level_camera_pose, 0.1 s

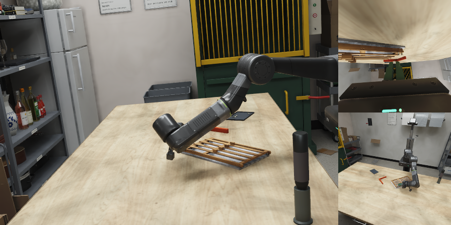R 16 488 1527, 29 50 82, -94 0 34, 6. Base. Camera 1312, -3 24 97, 99 11 0
R504622632529550582406500534006 B500500500

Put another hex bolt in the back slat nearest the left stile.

R504624632529550582406500534004
